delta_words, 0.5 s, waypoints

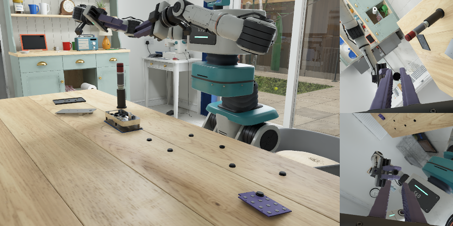R -195 -18 1323, 80 19 -57, 40 54 74, 25. L -122 8 1260, -65 27 71, -19 85 -49, 17. Base. Camera 1112, 0 26 97, 100 0 0

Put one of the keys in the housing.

R right 13 up 8 near 12 tipnear 4 cw 3 tipright 11 L left 33 up 23 away 28 tipaway 7 tipleft 8 close 6 B500500500
